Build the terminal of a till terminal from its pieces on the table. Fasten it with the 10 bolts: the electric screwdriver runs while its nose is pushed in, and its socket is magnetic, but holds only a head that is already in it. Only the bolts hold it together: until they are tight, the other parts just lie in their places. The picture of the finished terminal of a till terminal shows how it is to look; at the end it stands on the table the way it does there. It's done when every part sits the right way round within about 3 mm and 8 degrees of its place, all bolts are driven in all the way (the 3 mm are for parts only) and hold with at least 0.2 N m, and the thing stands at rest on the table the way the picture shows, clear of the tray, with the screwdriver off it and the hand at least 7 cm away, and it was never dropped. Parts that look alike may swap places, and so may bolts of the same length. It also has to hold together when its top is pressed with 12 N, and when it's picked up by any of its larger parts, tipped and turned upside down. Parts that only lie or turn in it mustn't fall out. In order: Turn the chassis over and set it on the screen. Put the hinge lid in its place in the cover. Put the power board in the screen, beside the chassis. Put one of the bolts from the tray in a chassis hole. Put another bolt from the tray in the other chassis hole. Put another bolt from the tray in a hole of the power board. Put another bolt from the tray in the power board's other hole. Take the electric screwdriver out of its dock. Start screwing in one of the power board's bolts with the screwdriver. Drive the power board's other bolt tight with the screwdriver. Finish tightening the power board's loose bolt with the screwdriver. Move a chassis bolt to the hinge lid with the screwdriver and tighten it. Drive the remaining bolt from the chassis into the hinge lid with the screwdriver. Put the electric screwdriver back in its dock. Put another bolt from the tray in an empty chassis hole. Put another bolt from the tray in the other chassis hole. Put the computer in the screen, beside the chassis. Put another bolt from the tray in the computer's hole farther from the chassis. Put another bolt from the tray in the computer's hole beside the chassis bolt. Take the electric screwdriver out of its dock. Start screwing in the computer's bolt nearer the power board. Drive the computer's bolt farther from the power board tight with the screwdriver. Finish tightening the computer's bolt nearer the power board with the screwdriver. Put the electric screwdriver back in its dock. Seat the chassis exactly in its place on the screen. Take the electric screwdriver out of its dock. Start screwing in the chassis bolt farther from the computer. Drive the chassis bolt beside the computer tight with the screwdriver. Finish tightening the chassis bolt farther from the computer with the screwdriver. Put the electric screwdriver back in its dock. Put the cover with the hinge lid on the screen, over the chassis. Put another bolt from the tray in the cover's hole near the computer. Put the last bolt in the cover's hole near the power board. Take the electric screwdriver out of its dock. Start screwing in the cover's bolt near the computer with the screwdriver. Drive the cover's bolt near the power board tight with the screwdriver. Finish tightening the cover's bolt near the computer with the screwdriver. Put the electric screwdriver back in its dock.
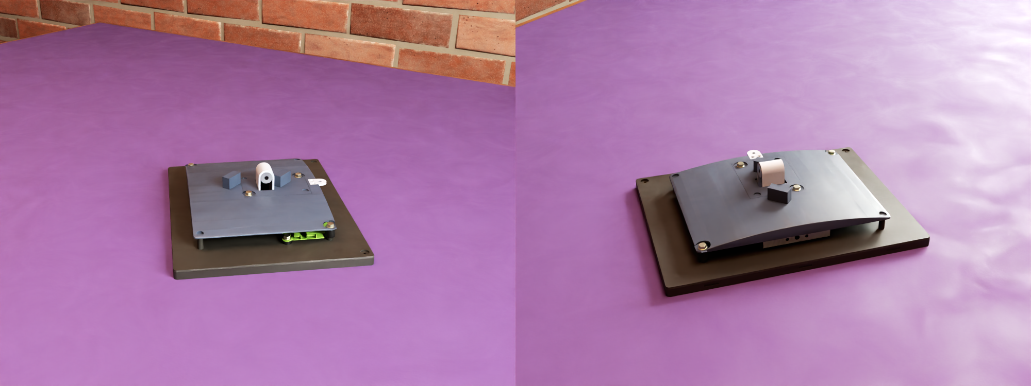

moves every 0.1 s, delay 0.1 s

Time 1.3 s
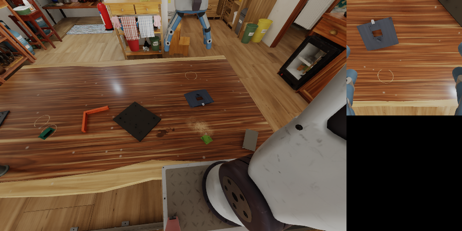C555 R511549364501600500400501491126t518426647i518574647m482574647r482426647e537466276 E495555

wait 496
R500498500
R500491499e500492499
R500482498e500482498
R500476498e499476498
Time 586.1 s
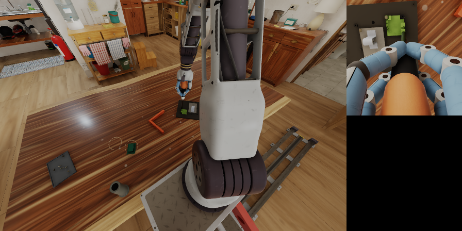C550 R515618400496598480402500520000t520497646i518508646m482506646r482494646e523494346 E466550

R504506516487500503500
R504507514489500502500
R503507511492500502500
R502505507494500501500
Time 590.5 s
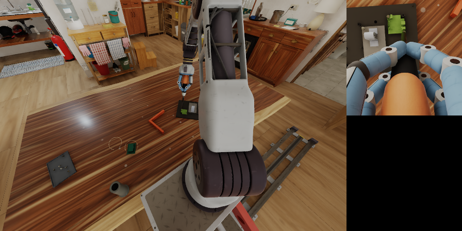C550 R517617409492591459402500520000t520497646i518508646m482506646r482494646e525506358 E466550

R502486494501503498500
R503486489503507495500
R503487484506513493500
R503489479510519490500
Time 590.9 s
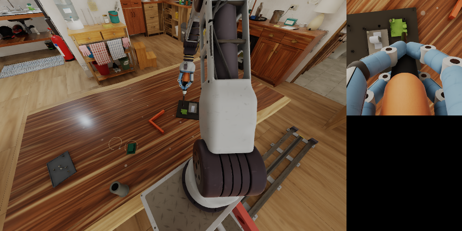C550 R518612405493592462404504527000t520497646i518508646m482506646r482494646e525498351 E466550

R504489474513525488500
R504491471515528489500
R504492470516529491500
R504495471515527493500
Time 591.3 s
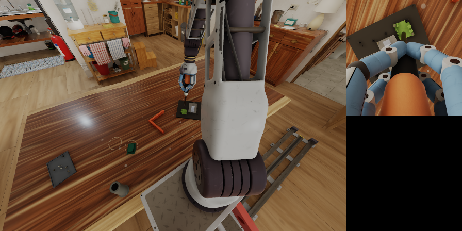C550 R519608395498598483421509561000t520497646i518508646m482506646r482494646e524483333 E466550

R504497474513523495500
R505500478509517498500
R506502483506511499500
R506505489503506500500
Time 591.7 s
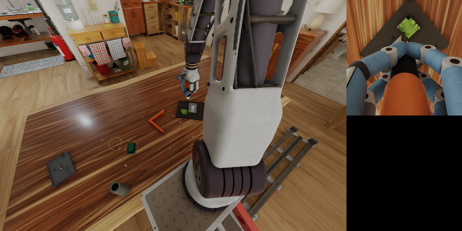C550 R521608386501600499442501581000t520497646i518508646m482506646r482494646e525477322 E466550

R505508493
R503509497
R501508499
R500505500
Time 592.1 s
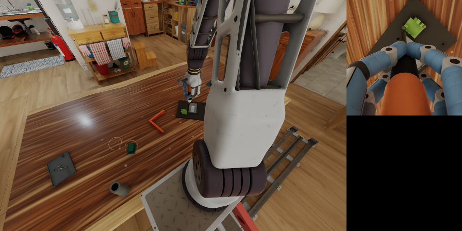C550 R523612383501600502446499584000t520497646i518508646m482506646r482494646e525477322 E466550

hold
hold
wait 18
R499499500
R498498499
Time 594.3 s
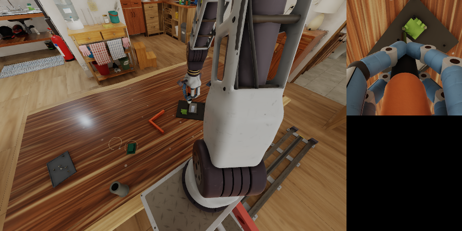C550 R523613383501600502446499584000t520497646i518508646m482506646r482494646e525477322 E466550

R497498498
R496498497
R497499498
hold
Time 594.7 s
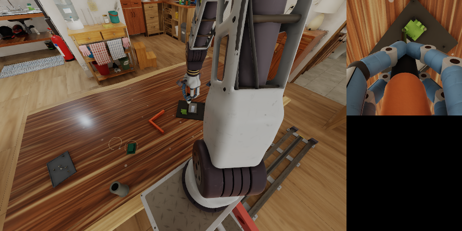C550 R521612382501600502446499584000t520497646i518508646m482506646r482494646e525477321 E466550

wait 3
R500500500
R499502500
R499504500
R499505500e498506499
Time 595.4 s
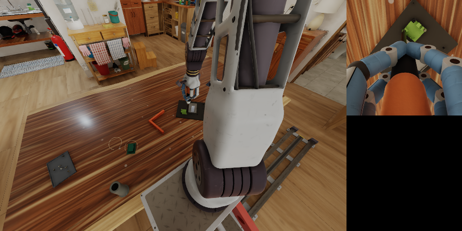C550 R521613382501600502446499584000t520497646i518508646m482506646r482494646e525477322 E466550

R500505500
R500503499
hold
hold
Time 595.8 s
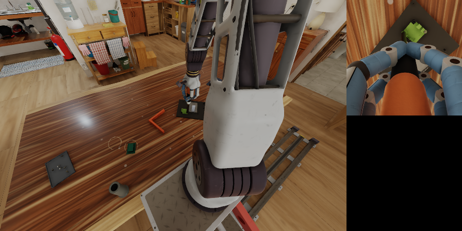C550 R522613381501600502446499584000t520497646i518508646m482506646r482494646e525477321 E466550

hold
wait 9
R500502500e499504499
R500507501e498509500
R499511501e498512500
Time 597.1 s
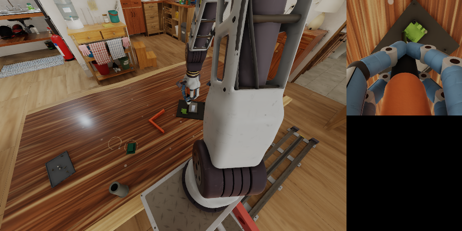C550 R522613381501600502446499584000t520497646i518508646m482506646r482494646e525477321 E466550

R500510499
hold
hold
hold
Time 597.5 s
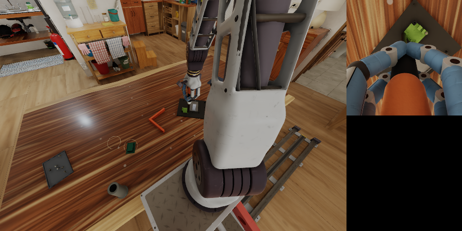C550 R522612380501600502446499584000t520497646i518508646m482506646r482494646e525476320 E466550

hold
hold
hold
hold
